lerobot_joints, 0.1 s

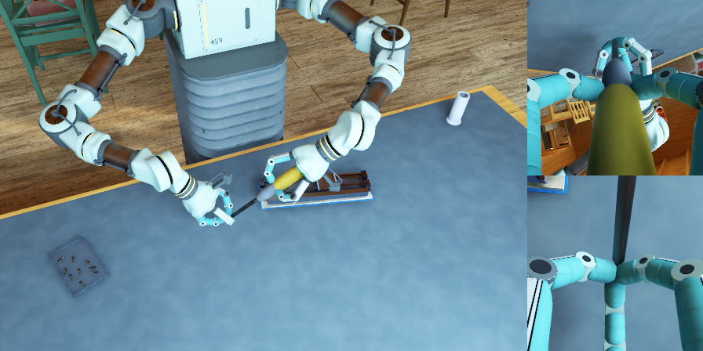R joints 61 49 -74 99 -108 65 -116, 520 -158 56, 15 56 -82, 78 -57 -25, 0, tips 0 -7 133, 4 5 133, -9 5 131. L joints 87 22 -99 74 -61 63 10, 548 -46 162, -16 -73 -66, 99 -14 -9, 24, tips 0 23 132, 17 -9 132, -16 -9 132. Torso joints 333. Base. Camera 1218 -331 986, -63 24 -73, 36 93 0
{"right_j1.pos": 61.3, "right_j2.pos": 49.2, "right_j3.pos": -74.3, "right_j4.pos": 98.8, "right_j5.pos": -108.3, "right_j6.pos": 65.4, "right_j7.pos": -116.4, "right_grip.pos": 0, "right_thumb_x.pos": 0.0, "right_thumb_y.pos": -7.2, "right_thumb_z.pos": 132.6, "right_index_x.pos": 4.2, "right_index_y.pos": 5.1, "right_index_z.pos": 132.8, "right_middle_x.pos": -9.1, "right_middle_y.pos": 4.9, "right_middle_z.pos": 130.7, "left_j1.pos": 86.9, "left_j2.pos": 21.9, "left_j3.pos": -99.2, "left_j4.pos": 73.7, "left_j5.pos": -60.9, "left_j6.pos": 62.6, "left_j7.pos": 9.6, "left_grip.pos": 17, "left_thumb_x.pos": 0.0, "left_thumb_y.pos": 22.8, "left_thumb_z.pos": 131.9, "left_index_x.pos": 16.8, "left_index_y.pos": -9.1, "left_index_z.pos": 132.1, "left_middle_x.pos": -16.2, "left_middle_y.pos": -8.5, "left_middle_z.pos": 131.9, "t1.pos": 332.6, "forward.pos": 0.0, "left.pos": 0.0, "turn_left.pos": 0.0}

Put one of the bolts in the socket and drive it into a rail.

{"right_j1.pos": 62.3, "right_j2.pos": 49.3, "right_j3.pos": -75.7, "right_j4.pos": 99.0, "right_j5.pos": -107.6, "right_j6.pos": 64.4, "right_j7.pos": -115.8, "right_grip.pos": 0, "right_thumb_x.pos": 0.0, "right_thumb_y.pos": -3.5, "right_thumb_z.pos": 129.8, "right_index_x.pos": 0.5, "right_index_y.pos": 0.2, "right_index_z.pos": 129.1, "right_middle_x.pos": -8.1, "right_middle_y.pos": 5.1, "right_middle_z.pos": 130.1, "left_j1.pos": 88.4, "left_j2.pos": 21.6, "left_j3.pos": -101.8, "left_j4.pos": 74.3, "left_j5.pos": -58.4, "left_j6.pos": 60.9, "left_j7.pos": 20.7, "left_grip.pos": 7, "left_thumb_x.pos": 0.0, "left_thumb_y.pos": 8.0, "left_thumb_z.pos": 122.7, "left_index_x.pos": -3.5, "left_index_y.pos": 4.7, "left_index_z.pos": 113.2, "left_middle_x.pos": -0.2, "left_middle_y.pos": 0.3, "left_middle_z.pos": 119.9, "t1.pos": 334.4, "forward.pos": 0.0, "left.pos": -0.1, "turn_left.pos": 0.0}
